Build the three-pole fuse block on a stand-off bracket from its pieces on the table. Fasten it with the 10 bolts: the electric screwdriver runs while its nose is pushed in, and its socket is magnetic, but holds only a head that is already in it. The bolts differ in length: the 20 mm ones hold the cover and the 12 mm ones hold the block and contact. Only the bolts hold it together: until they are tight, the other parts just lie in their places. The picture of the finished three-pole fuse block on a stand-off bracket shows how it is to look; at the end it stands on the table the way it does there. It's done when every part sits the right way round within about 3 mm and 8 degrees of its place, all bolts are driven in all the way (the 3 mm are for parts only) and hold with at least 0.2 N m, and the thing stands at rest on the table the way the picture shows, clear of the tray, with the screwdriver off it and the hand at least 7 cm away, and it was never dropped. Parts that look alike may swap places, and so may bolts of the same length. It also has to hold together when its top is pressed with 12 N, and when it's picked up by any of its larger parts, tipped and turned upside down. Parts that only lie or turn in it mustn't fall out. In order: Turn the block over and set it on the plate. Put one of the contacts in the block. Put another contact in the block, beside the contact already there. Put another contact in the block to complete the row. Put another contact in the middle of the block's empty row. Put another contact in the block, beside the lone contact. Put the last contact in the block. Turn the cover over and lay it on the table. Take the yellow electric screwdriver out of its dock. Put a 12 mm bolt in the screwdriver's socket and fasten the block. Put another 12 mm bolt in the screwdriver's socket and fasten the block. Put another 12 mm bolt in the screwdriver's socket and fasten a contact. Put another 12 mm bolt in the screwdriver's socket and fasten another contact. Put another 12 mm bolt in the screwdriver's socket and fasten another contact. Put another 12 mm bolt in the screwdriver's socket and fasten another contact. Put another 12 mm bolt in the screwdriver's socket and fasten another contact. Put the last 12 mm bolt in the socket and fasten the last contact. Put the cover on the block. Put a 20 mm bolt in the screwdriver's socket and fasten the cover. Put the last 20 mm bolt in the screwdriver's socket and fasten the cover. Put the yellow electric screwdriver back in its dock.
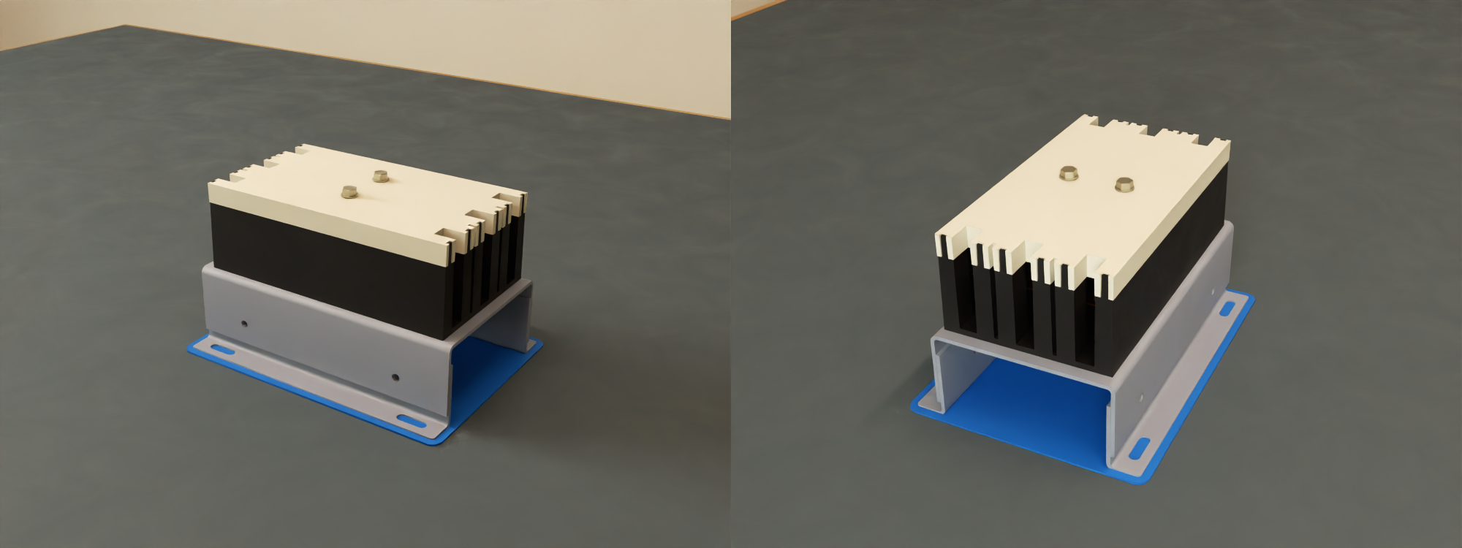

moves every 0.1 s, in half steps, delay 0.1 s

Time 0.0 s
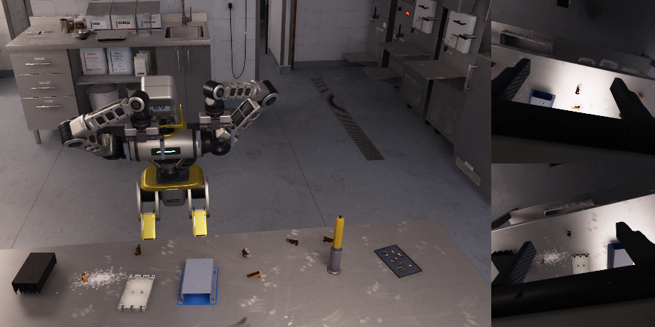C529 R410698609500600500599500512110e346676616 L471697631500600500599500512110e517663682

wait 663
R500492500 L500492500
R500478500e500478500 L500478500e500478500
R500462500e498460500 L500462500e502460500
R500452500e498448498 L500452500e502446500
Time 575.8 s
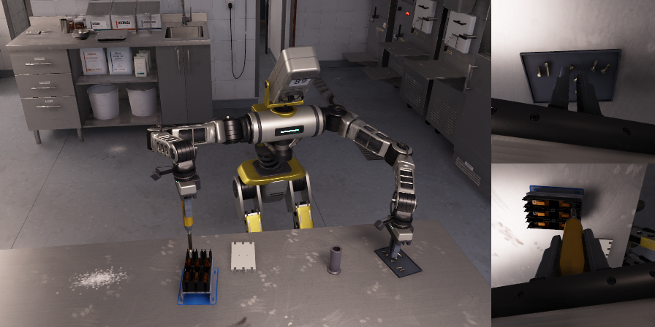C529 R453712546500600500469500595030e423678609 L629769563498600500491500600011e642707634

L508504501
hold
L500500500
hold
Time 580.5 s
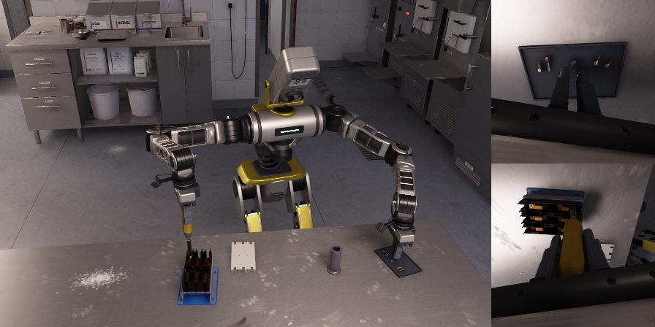C529 R452719546500600500469500595030e422680610 L630769563500600500490500600011e642707634

hold
R502500500
R502500498
hold
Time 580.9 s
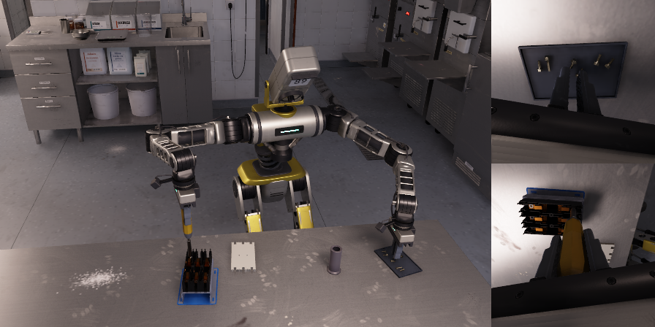C529 R452719546500600500469500595030e422680610 L630769563500600500490500600011e642707634

R500500500
R500500500
hold
R500498500
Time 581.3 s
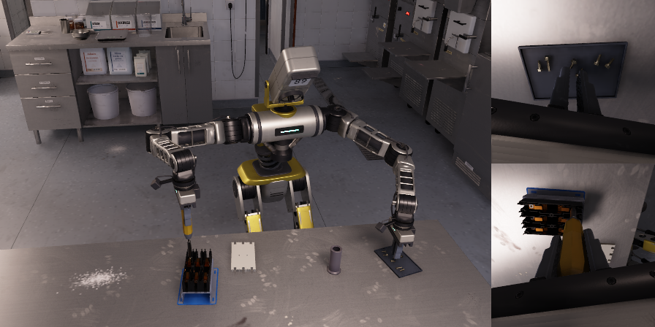C529 R452720546500600500469500595030e422680610 L630769563500600500490500600011e642707634

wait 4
R500500500
R500502498
R500504500
R500504500
R500502502
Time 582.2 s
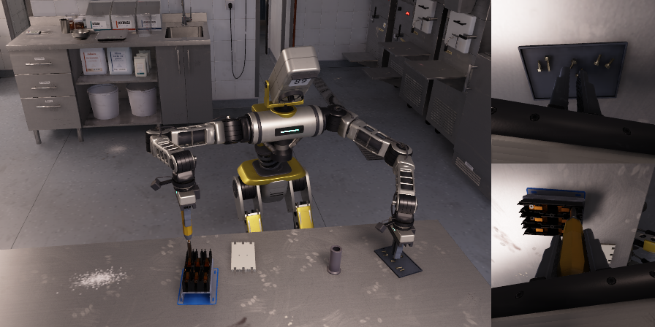C529 R452721546500600500469500595030e422681610 L630769563500600500490500600011e642707634

hold
R500500502
R499500504
R501500504
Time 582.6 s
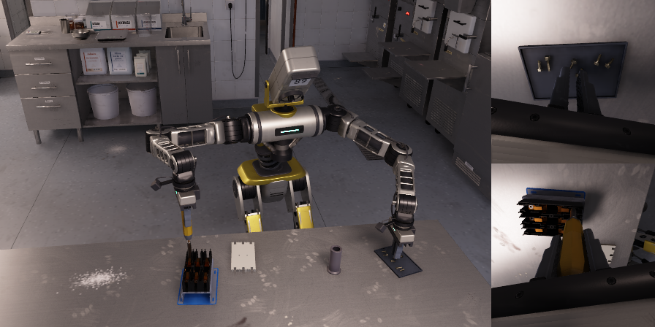C529 R452721546500600499469501595030e422681610 L630769563500600500490500600011e642707634

hold
R500500502
R500500502
hold
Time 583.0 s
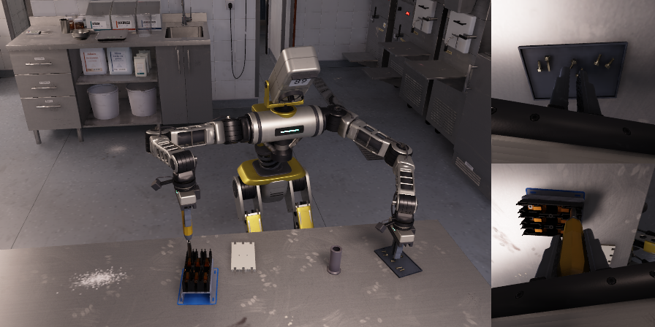C529 R452721546500600499469501595030e422681611 L630769563500600500490500600011e642707634

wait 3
R500504500
R500508500
R500510498
hold
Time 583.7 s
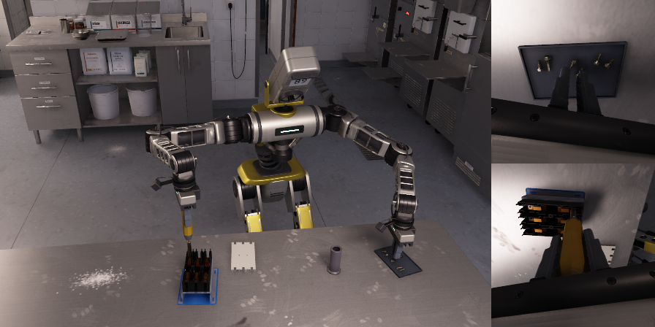C529 R452721546499600499469501595030e422681610 L630769563500600500490500600011e642707634

R500510500
hold
R500510500
R500510500
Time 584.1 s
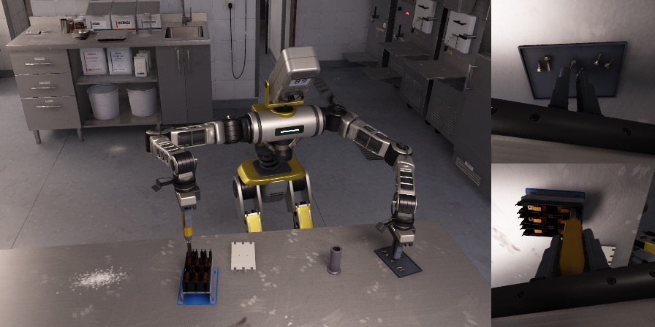C529 R452722546499600499469501595030e422681610 L630769564500600500490500600011e642707634

hold
R500510500
hold
R500512500
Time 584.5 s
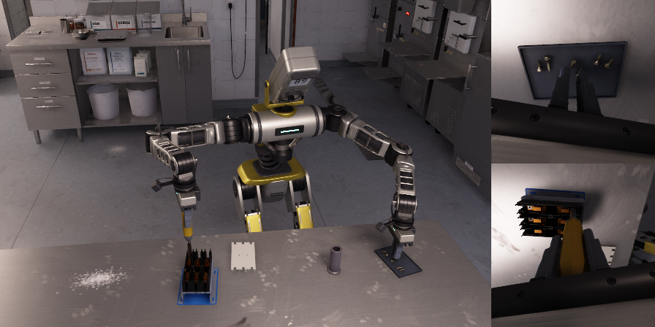C529 R452722546499600499469501595030e422681610 L630769564500600500490500600011e642707634

hold
hold
hold
R498510500
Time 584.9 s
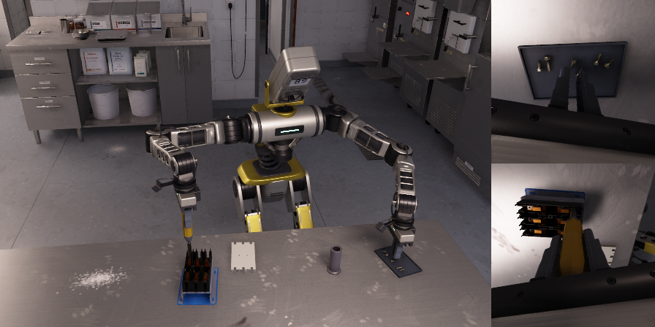C529 R452722546499600499469501595030e422681610 L630769564500600500490500600011e642707634

R498512500
hold
R500510500
R500510500
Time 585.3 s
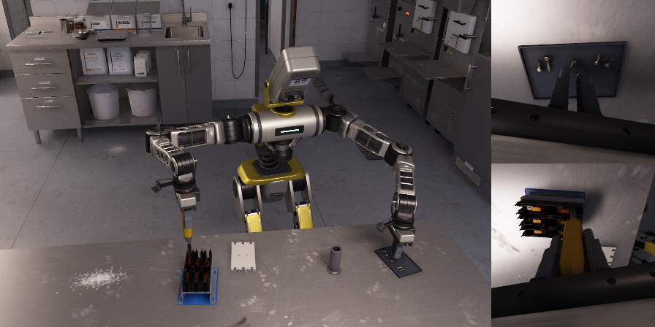C529 R452723546499600499469501595030e422682610 L630769564500600500490500600011e642707634

hold
R500510500
hold
R500512500
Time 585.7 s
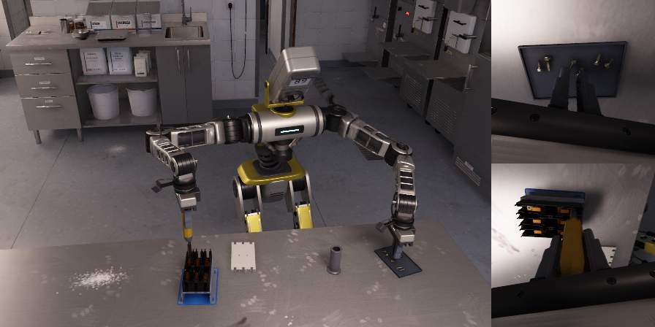C529 R452723546499600499469501595030e422682610 L630769564500600500490500600011e642707634

hold
hold
hold
hold
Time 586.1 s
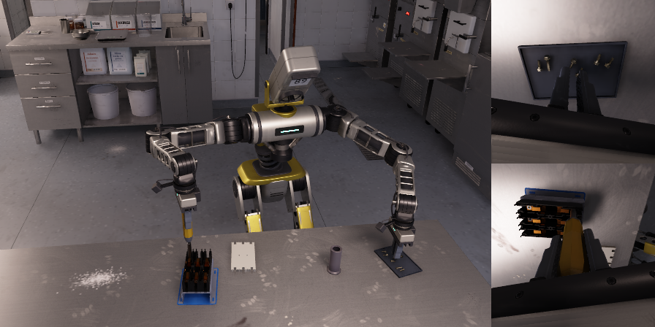C529 R452723546499600499469501595030e422682610 L630769564500600500490500600011e642707634

hold
hold
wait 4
Re505568487
hold
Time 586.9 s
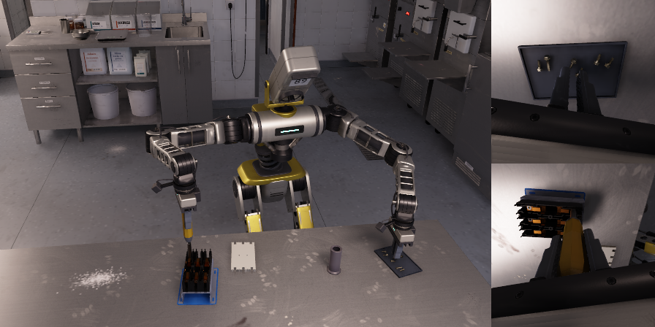C529 R453723546499600499469500595030e422684610 L630769564500600500490500600011e643708634

R496506499
R496498499
R498494500
hold
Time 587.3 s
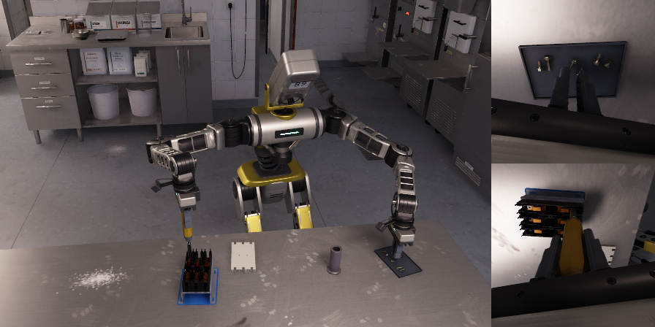C529 R452722546500600499469501595030e423690608 L630769563500600500490500600011e643708634

R500500500
hold
hold
R500502500
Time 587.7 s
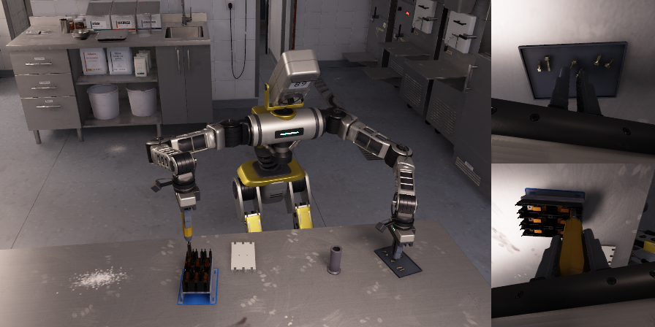C529 R452722546500600499469500595030e423690608 L630769563500600500490500600011e643709634

R500506500
R500510500
hold
R500510500
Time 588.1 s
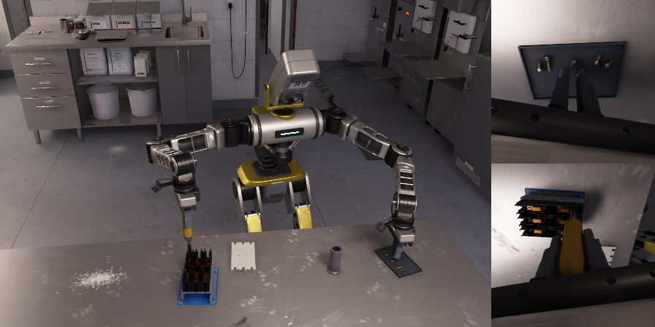C529 R452723546500600499469501595030e422690608 L630769563500600500490500600011e643709634

hold
R498510500
R498510500
hold
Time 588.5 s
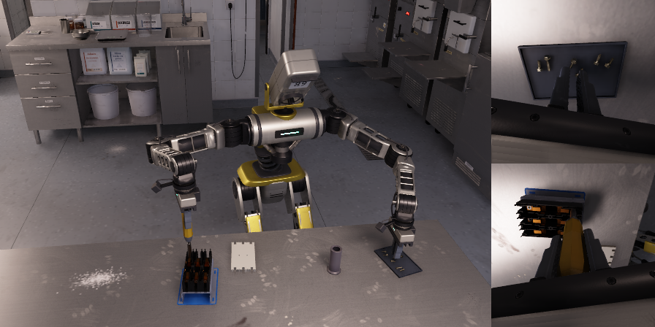C529 R452723546500600499469501595030e422690609 L630769564500600500490500600011e643709634

hold
R500510500
hold
hold
R498510500
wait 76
R500496500 L492508499500498500500
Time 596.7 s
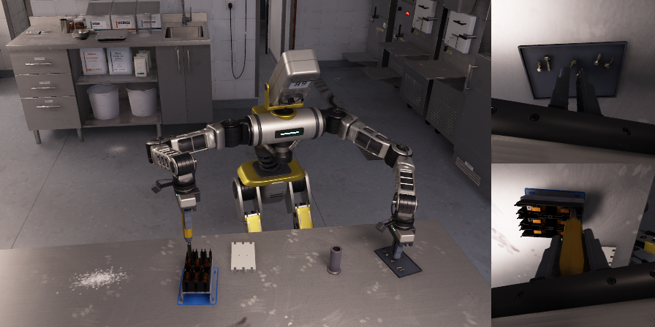C529 R452723546500600499469501595030e422690609 L630769564500600500490500600011e643709634

R500470500 L478520496500492500500
R512450502 L476526496500490500500
R535436508 L486524497500492500500
R563446512 L494520499
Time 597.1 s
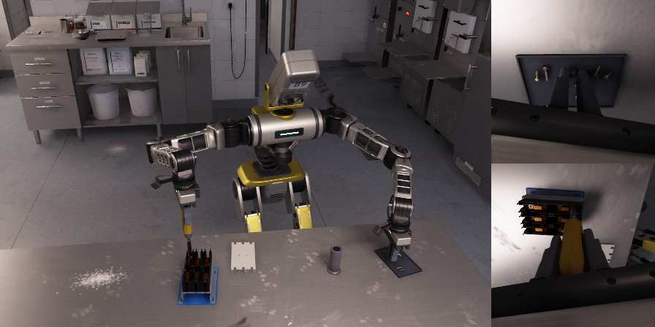C529 R454716547500600500469500595030e425688606 L626773563500600500485500599011e641711633

R585470512e525476472 L498516500
R595488515e527472474 L500508500
R596494518e529472475 L500504500
R596496520e533474474 L500502500500500500489
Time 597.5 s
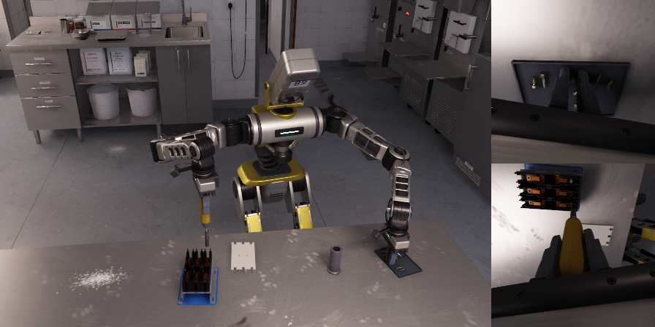C529 R469710549500600500469500595030e429684602 L626776563500600500484500599011e640711633

R598494518e538470472
R598494520
R600496518
R600496518e556468470
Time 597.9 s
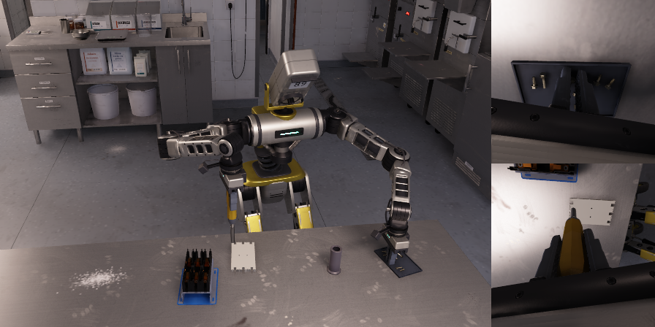C529 R493710554499600500469500595030e440678593 L626776563500600500484500599008e640712633

R600494518
R599492516
R599496514
R597496516
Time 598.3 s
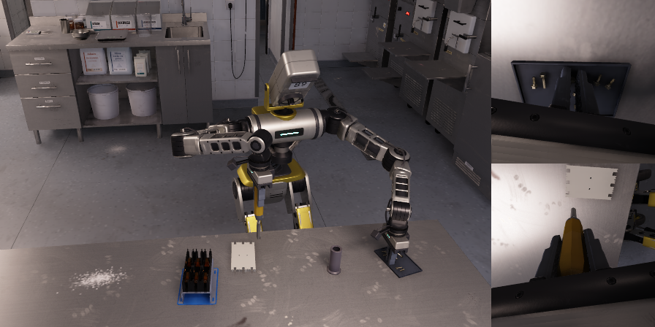C529 R515709557500600500469500595030e454672587 L626776563500600500484500599008e640712633

R596492520e575476481
R594490521
R594490519
R590494517
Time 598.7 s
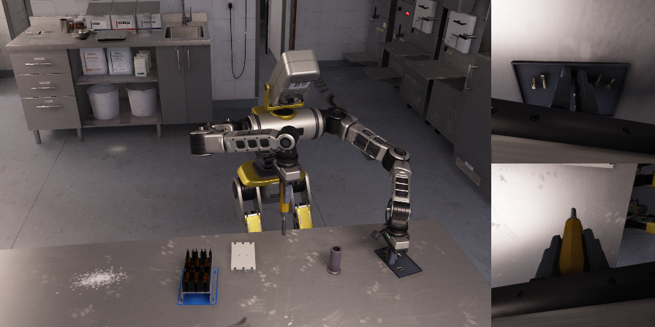C529 R535707561500600500469500595030e471668583 L626776563500600500484500599008e640712633

R585496516
R573496513
R559496511
R543498508
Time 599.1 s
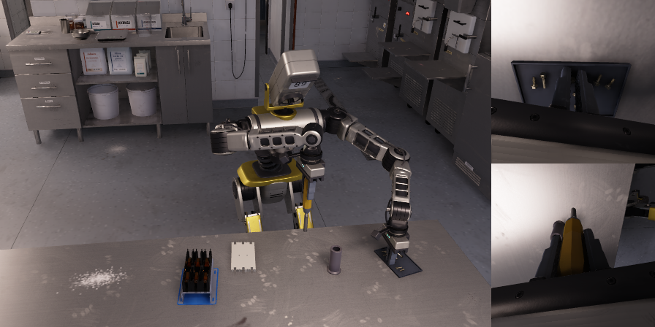C529 R552707565500600500469500595030e486666583 L626776563500600500484500599008e640712633

R530498505
R518498501
R512498500
hold
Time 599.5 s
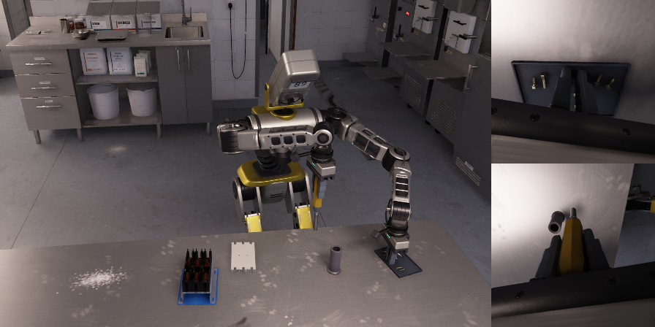C529 R558707565500600500469500595030e490666583 L626776563500600500484500599008e640712633

R502498500
hold
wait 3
L506494499
L513484496
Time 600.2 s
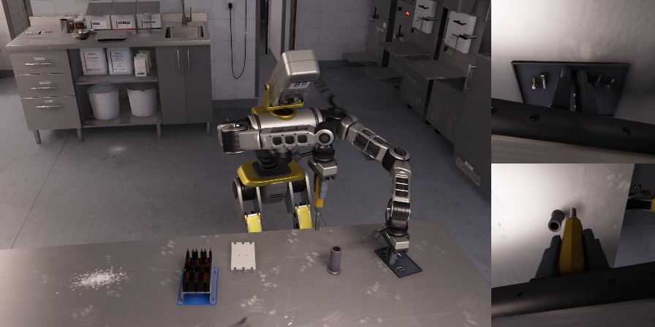C529 R559707565500600500469500595030e490666583 L626775563500600500484500599008e640712633

L522482492
L528492489
L526504491
L515510495
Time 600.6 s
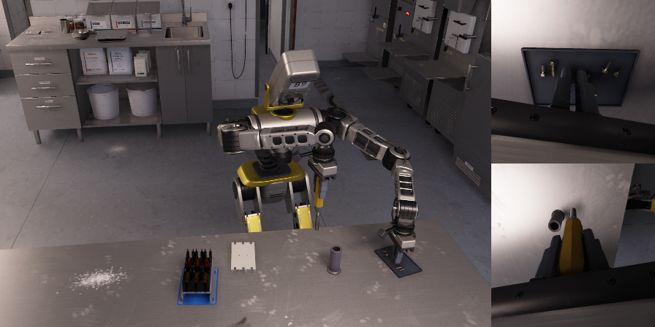C529 R559707565500600500469500595030e490666583 L632774561500600500484500599008e640710632

L504512499
L500510500
L500506500
L500502500500500500514
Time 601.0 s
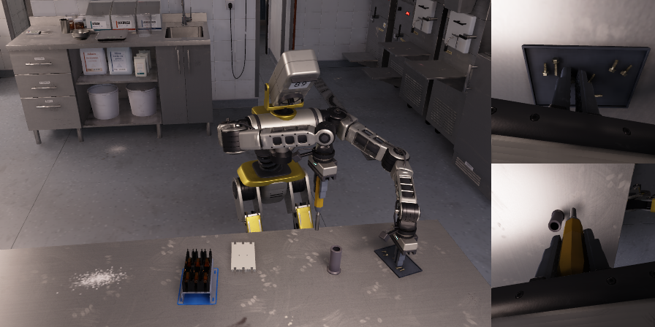C529 R559707565500600500469500595030e490666583 L632775560500600500484500599008e639711632

L500500500500500500504
hold
L506500501500510500500
L514500501500522500500
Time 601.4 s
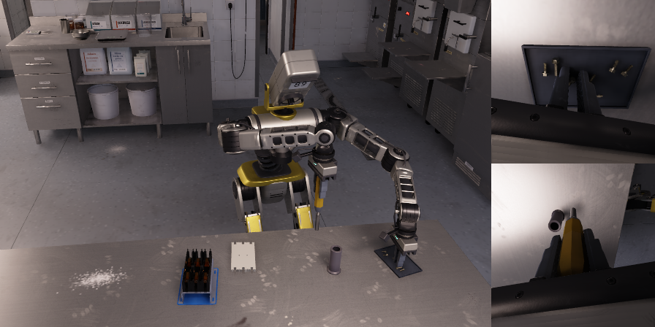C529 R559707565500600500469500595030e490666583 L632776560500600500487500599012e639711632

L520500500500528500500
L518502499500528500500
L514502501500522500500
L510502500500516500500
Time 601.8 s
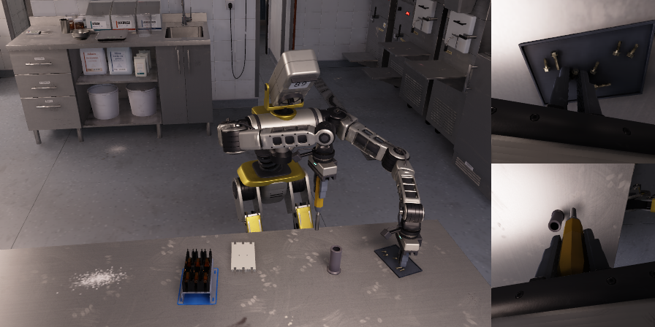C529 R559707565500600500469500595030e490666583 L636776560500600500506500600012e640711632

hold
hold
L502504500500502500488
hold
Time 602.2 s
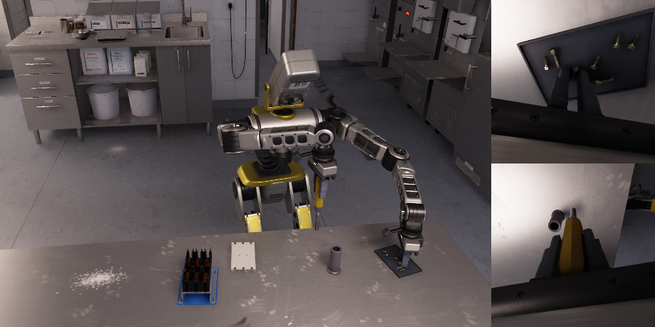C529 R559707566500600500469500595030e490666583 L637776560500600500510500599002e640711632

hold
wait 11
L500502500
R500508498 L493484503498496502500
R500520498 L485464503495494505500
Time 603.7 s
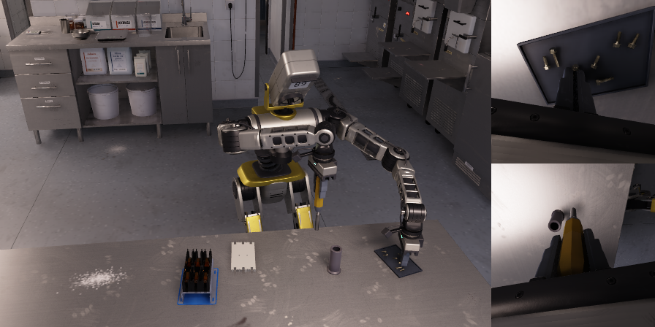C529 R559707566500600500469500595030e490666583 L637776560500600500511500599003e640711632

R500522498 L452460505486486520500
R500516498 L413472508477476536500
R500512500 L394480511473472548500
R500508500 L390478510474472552500
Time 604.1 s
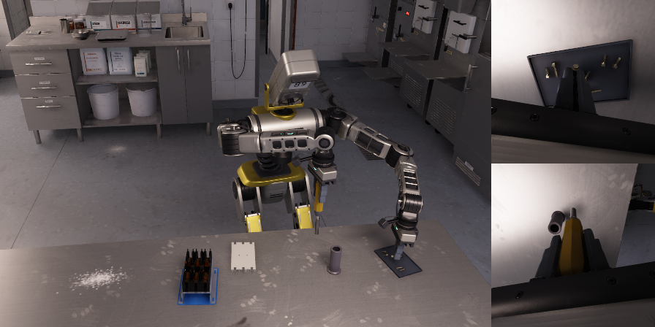C529 R559711565500600500469500595030e490668583 L627769561486598489499511599003e646711639

R500504500 L388478510478472555500
L387480508479472557500
L389478508481474558500
L390476510481476558500
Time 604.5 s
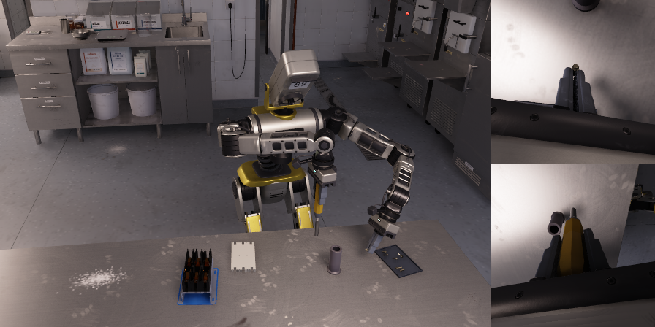C529 R559712565500600500469500595030e490669582 L600764564452580465469522592003e651720652

L390474510483478560500
L392474513484482562500
L398474514487484559500
L408474514490488555500
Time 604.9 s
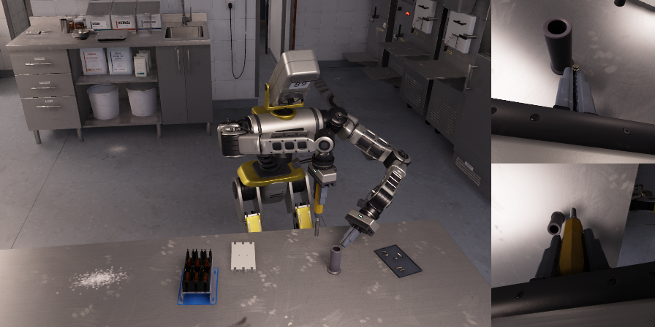C529 R559712565500600500469500595030e490669582 L577758566430548448447513584003e649731660

L420480506492492545500
L434490496494494531500
L452498487497496518500
L466504484
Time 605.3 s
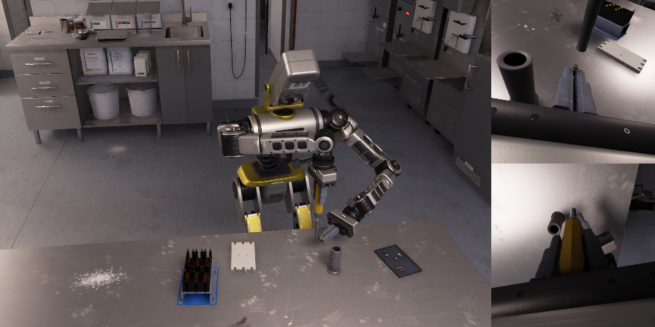C529 R559712565500600500469500595030e490669582 L561755567422524441440501580003e641741660

L480506486
L487504492
L494502497
hold
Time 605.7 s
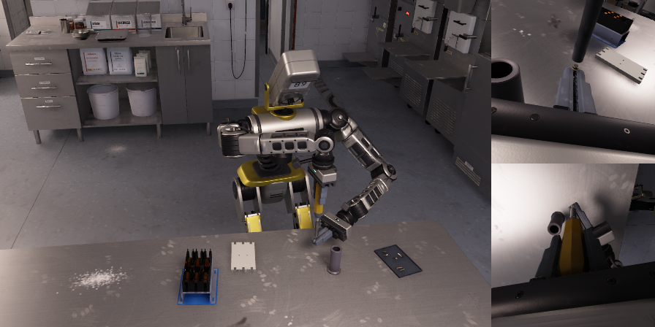C529 R559712565500600500469500595030e490669582 L557756564422522441440500580003e639742657

hold
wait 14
R496502499
R489510496
R487516495
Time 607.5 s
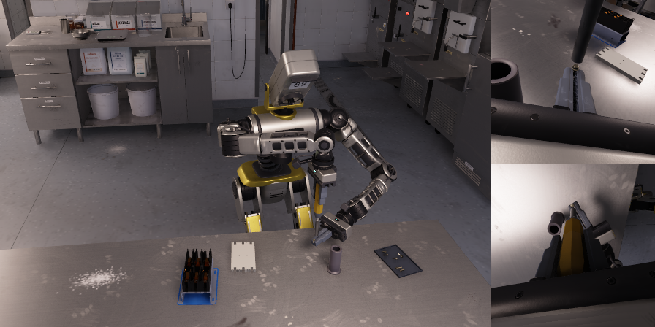C529 R558713565500600500469500595030e489669582 L557756564422523441440500580003e639742657

R492514497
R498510500
R500506500 L500498500
R500504500500496500500
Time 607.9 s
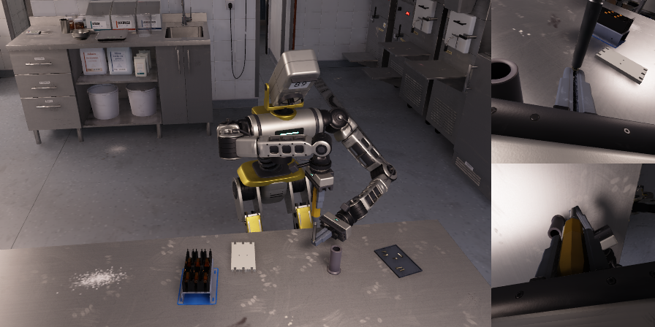C529 R557716564500600500469500595030e487671581 L557756564422523441440500580003e639742657

R500502500500488500500
R500502500500478500500
R500502500500468500500
R500502500500462500500
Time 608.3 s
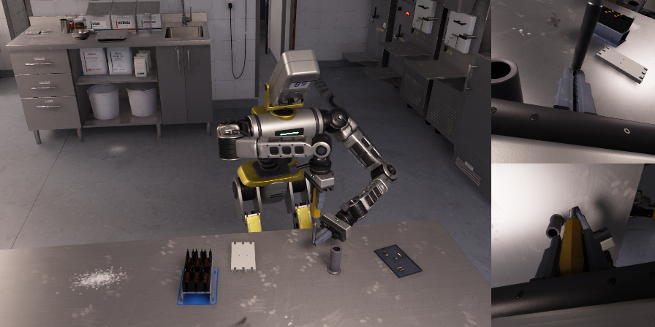C529 R557716564500600500458500591030e487671581 L557756564422523441440500580003e639741657

R500500500500460500500
R500498500500460500500
R500498500500462500500
R500498500500462500500
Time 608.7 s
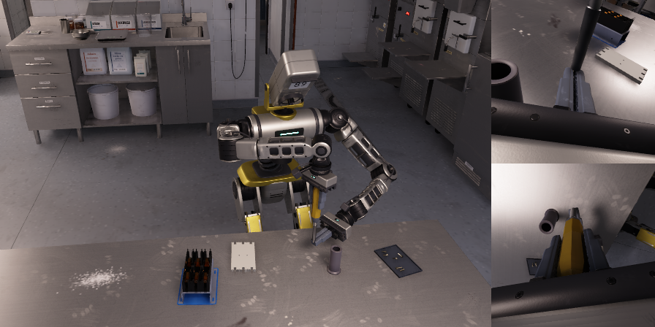C529 R557716564500600500434500575030e487672581 L557756564422523441440500580002e639741657

R500498500500462502500
R500498500500460502500
R500498500500460500500
R500500500500462500500
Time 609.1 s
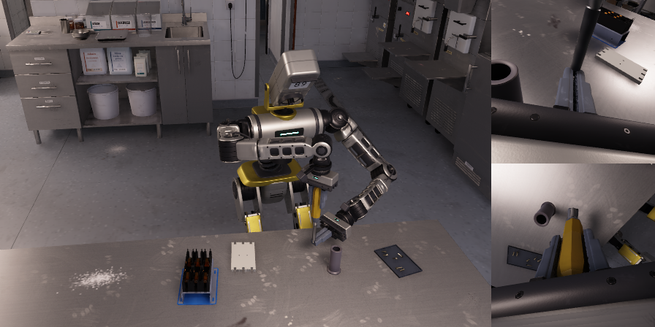C529 R557716564500600500417500556030e488673581 L557756564422523441440500580003e639742657

R500498500500462500500
R500498500500462502500
R500498500500462500500
hold
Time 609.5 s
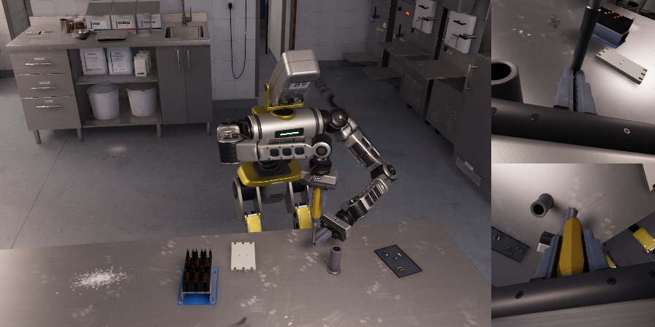C529 R557716564500600499403500526030e488674580 L557756564422523441440500580003e639742657

R500498500500508500500
R500498500500532502500
R500500500500540502500
R498500502500540500500
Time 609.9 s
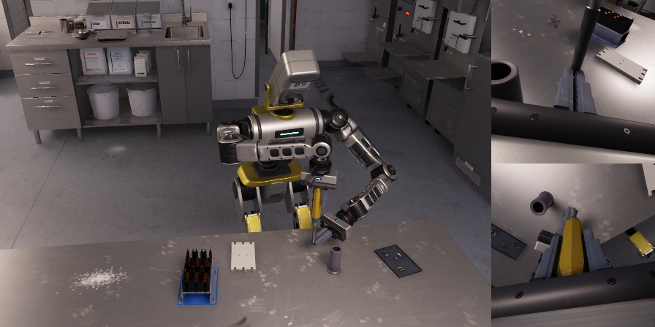C529 R557716564500600500406500534030e488674581 L557756564422523441440500580003e639742657

R498498502500540500500
R500498500500530500500
L500500500
R500500500500504500500
